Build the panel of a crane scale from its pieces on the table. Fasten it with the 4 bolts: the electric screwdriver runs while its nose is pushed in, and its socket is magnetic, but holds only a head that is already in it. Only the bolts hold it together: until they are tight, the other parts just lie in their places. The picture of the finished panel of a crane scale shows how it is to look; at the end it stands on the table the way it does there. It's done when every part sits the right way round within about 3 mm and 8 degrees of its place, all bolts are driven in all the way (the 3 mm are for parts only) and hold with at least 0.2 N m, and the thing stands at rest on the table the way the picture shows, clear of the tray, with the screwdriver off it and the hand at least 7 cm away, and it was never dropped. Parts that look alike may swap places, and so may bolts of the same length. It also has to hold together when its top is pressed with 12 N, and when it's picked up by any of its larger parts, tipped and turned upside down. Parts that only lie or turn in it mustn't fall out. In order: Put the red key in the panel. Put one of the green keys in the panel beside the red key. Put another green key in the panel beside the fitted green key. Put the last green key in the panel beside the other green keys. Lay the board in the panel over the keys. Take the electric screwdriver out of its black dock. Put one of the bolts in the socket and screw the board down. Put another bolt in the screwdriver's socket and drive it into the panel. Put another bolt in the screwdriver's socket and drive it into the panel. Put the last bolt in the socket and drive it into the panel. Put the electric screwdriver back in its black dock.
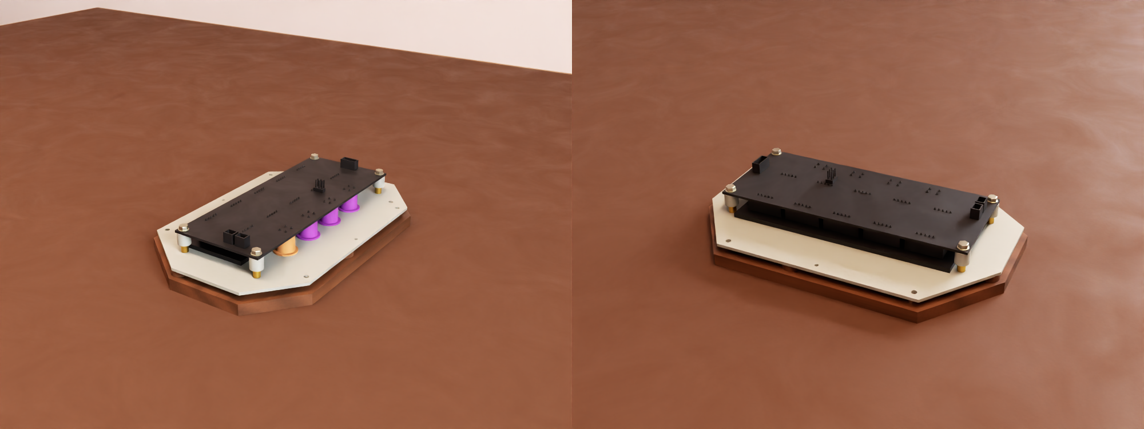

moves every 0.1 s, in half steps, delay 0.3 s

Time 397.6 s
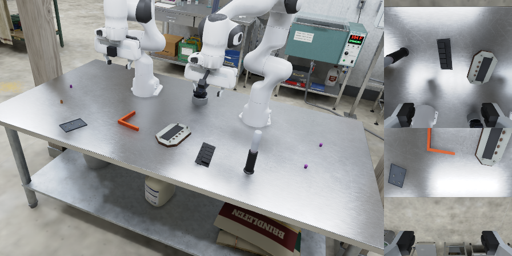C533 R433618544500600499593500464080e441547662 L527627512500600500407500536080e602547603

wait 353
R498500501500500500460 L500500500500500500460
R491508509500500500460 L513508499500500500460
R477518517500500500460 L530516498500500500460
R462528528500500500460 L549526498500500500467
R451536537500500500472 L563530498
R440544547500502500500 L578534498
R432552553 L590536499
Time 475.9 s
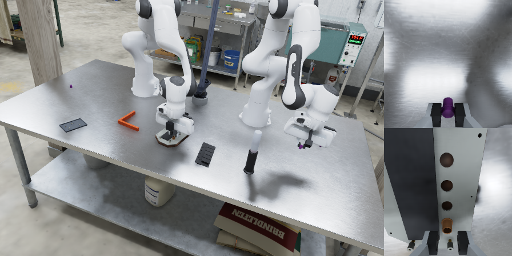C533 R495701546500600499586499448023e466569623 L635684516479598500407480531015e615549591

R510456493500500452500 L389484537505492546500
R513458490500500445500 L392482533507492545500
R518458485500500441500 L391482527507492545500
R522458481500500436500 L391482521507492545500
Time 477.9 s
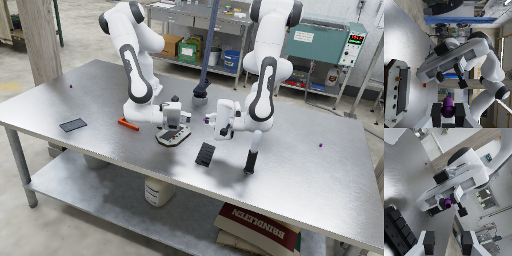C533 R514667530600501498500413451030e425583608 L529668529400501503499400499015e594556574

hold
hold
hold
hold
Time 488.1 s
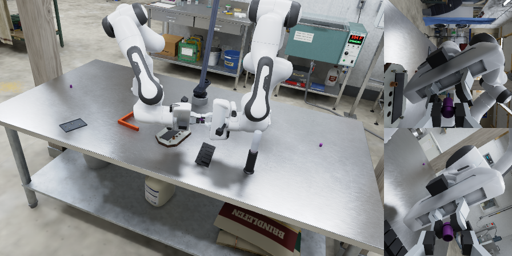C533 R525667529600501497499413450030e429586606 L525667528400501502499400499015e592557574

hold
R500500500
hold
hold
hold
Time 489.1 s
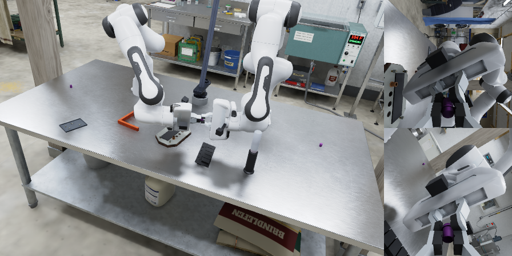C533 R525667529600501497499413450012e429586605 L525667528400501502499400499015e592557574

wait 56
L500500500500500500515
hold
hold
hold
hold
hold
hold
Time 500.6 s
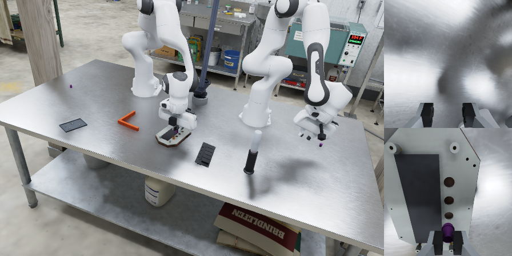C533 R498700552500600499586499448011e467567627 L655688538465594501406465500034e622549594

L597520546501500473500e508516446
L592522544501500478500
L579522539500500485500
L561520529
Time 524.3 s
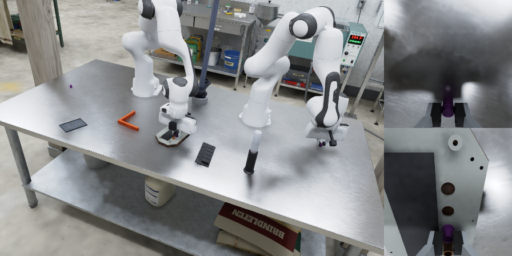C533 R499707552500600499586499448011e469571623 L687709556500600500400500501015e634562569

R501500497 L500468500
L500452500
R500498500 L498438496
R501494502 L492430486501500502500
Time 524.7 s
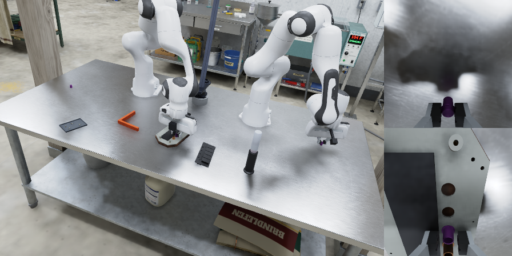C533 R499707552500600499586499448022e469571623 L687706556500600500400500501015e632560570

R500488500 L483428477501500506500
R500482500 L466438458501502513500
R500476500500500500508 L450452437500502520500
R500462500 L438466421500504524500
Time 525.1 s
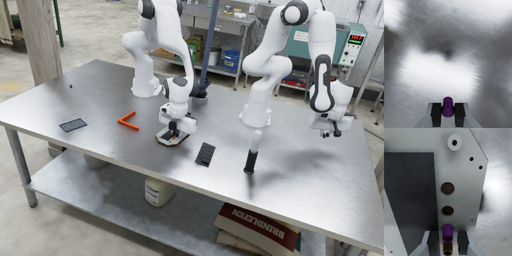C533 R499706552500600499586499448022e469570624 L686690553498600500400498501015e625551589

R500448500500500496500 L431478419500504529500
R504442498501500482500 L420486424499504531500
R505450496500500467500 L411490433500502533500
R508454490498500452500 L403490445500502533500
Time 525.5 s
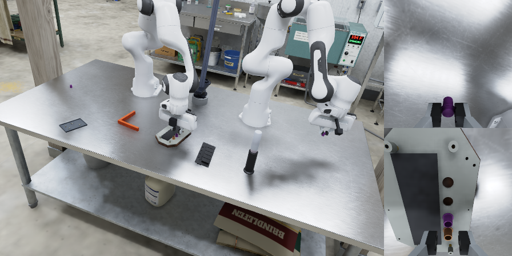C533 R499699551501600499586499448030e467568626 L675683540485599501401485503015e624549597

R511458486500500445500 L400488457498502534500
R514460478502500440500 L396488468498502534500
R518460472502500436500e451504483 L393490476498502534500
R522462470501502434500 L390490486497502532500
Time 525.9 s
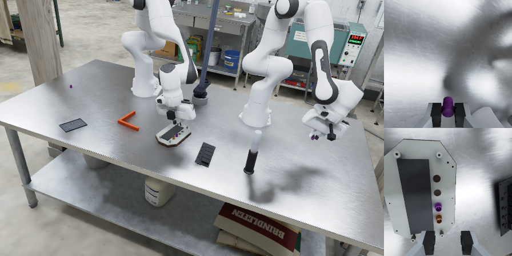C533 R500689551526596498583476449030e458562629 L656681528462593502407462504015e621549592

R525462469499500435500 L389488493498502534500
R522466466500500436500 L389486497498502534500
R519468465501500438500 L389486502498502534500
R518472468500500441500 L390488504496502535500
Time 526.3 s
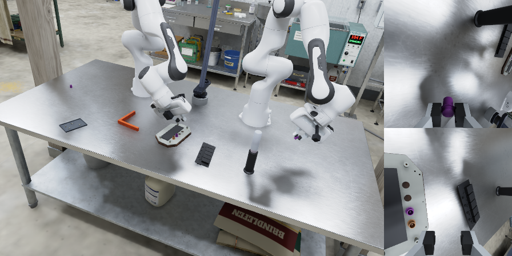C533 R505680544570572498561439449030e445563625 L630679523439580502421439506015e618549591

R518474468500500445500 L388490504498502534500
R517476470499500450500 L386490505497500532500
R514478474501502453500 L387490503497500532500
R514480474501502458500 L389488502498500534500
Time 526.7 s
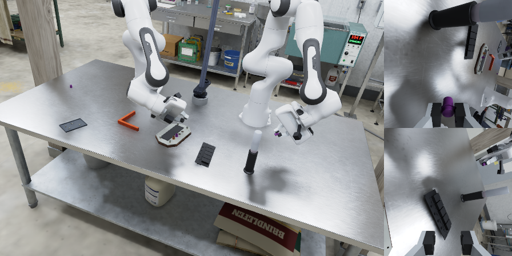C533 R509674538593538498532419450030e436570617 L607676524422563502438422508015e616549591

R516480473500500461500 L392488503498500534500
R513482475500500471500 L392486503495500533500
R509486481501500482500 L392486503495500533500
R508490488 L390488504498498534500e452514462
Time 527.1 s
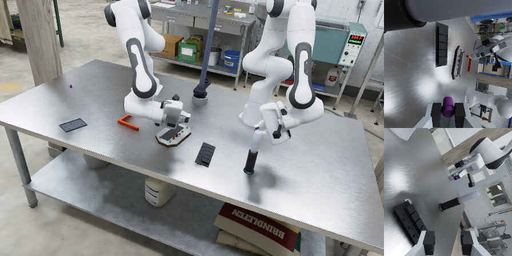C533 R513670533599512498509414450030e431577611 L586674525411546502455411510015e613550588

L390490504498498534500
R499500498 L391490505497498532500
L391490507498498529500
L399490508497498523500
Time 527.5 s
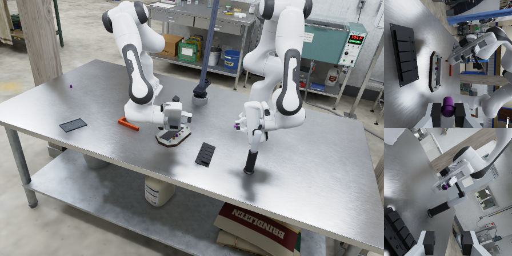C533 R515667530600501498500413450030e429582607 L559670526402520503480403512015e602553579

R500500500 L407490507498498516500
L421492505499496512500
L434496504
L452500502499498503500
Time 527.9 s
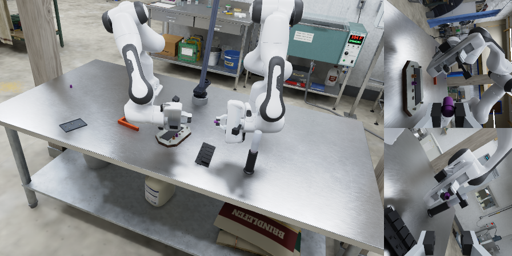C533 R514667529600501498500413450030e429582608 L540668527400504503496401513015e595556575

L466500502
L483502501
hold
hold
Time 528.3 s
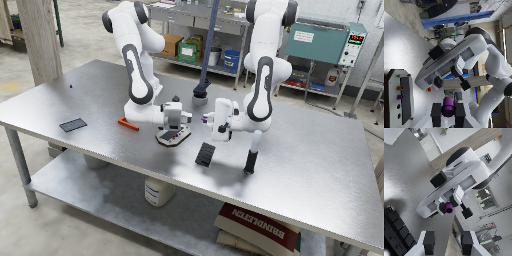C533 R514667529600501498500413450030e429582608 L526667528400500502500401513015e589557575

hold
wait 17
R511500500
R526500499
R542498501501502502500
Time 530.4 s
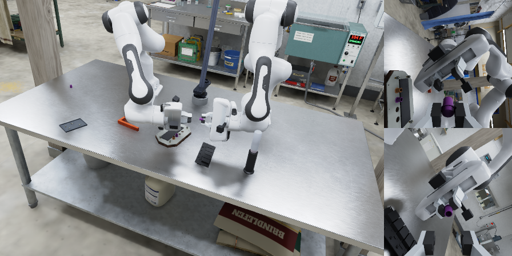C533 R514667529600501498500413450030e429582608 L526667528400500502500401514015e589557575

R544498500
R538500501
R524502500
R513500499
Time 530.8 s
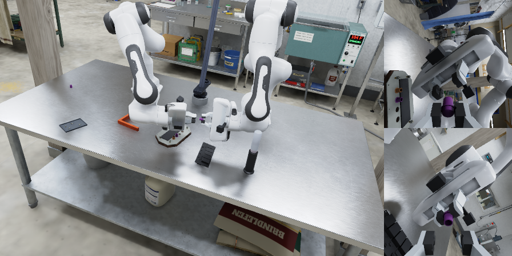C533 R520667529600501497500413450030e431583607 L526667528400500502500401514015e589557575

L500500500
hold
R500500500500500500470
hold
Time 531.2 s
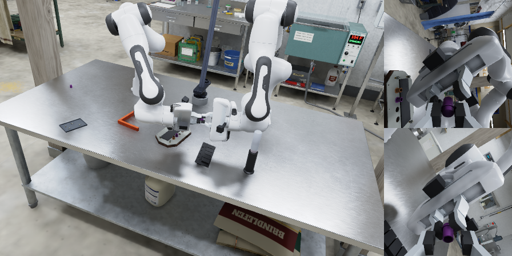C533 R525667529600501497500413450030e433584606 L526667528400500502500401514015e589557575

hold
hold
hold
hold
hold
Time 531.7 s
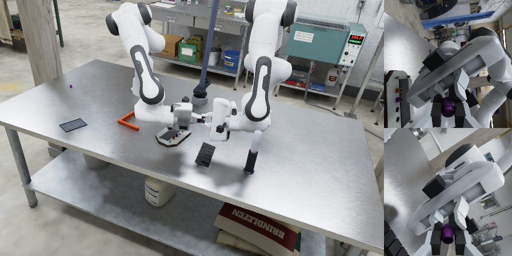C533 R525667529600501497500413450012e433584606 L526667528400500502500401514015e589557575

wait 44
L500500500500500500515
hold
hold
hold
hold
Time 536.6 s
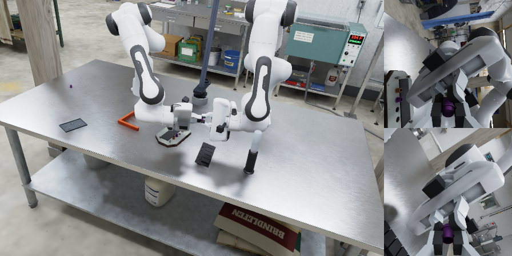C533 R525667529600501497500413450011e433584606 L526667528400500502500401514022e589557575

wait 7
R496500500
R489500500
R480500500
R474500501
R471508509499500507500
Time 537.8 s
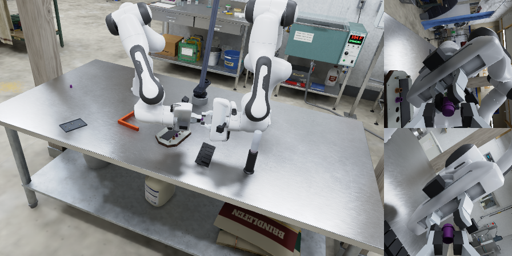C533 R525667529600501497500413450011e433584606 L526667528400500502500401514030e589557575

R476522524500500520500
R482532532501498532500
R483534532503498545500
R481534531500500555500
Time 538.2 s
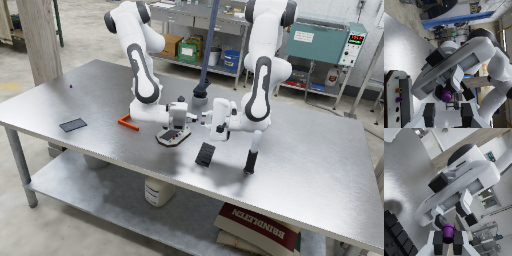C533 R519669531600508497505413450011e432580609 L526667528400500502500401514030e589557575

R482534534500500559500
R481536537500500564500
R479536536501500565500
R478536534500500564500
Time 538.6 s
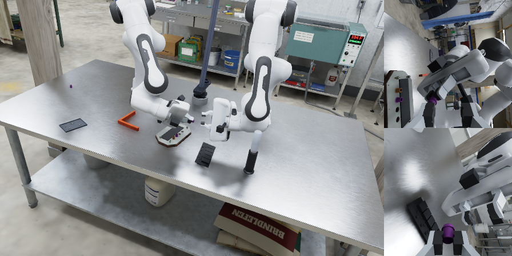C533 R515676538593537497531420449011e437573614 L526667528400500502500401514030e589557575

R479538531501500561500
R483536530500500559500
R486532528499500557500
R487528525498500554500
